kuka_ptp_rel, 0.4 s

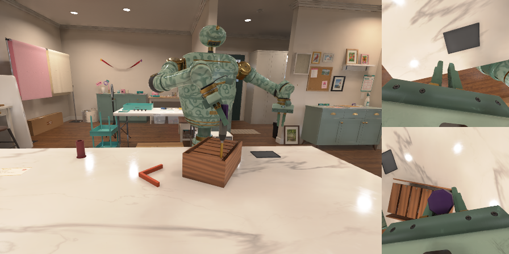R joints 71 31 -57 70 109 -92 -10, 611 -165 271, 19 45 -87, 93 -37 1, 30. L joints 32 60 -35 118 107 -122 44, 379 330 188, 0 -1 -100, -64 -77 1, 13. Torso joints 386. Base. Camera 1278 -523 417, -93 30 -23, 31 95 2

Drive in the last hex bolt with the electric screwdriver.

R: PTP_REL {A1 -0.07, A2 0.01, A3 0.04, A4 -0.13, A5 -0.02, A6 0.04, A7 -0.19}
R: GRIP(0.4)
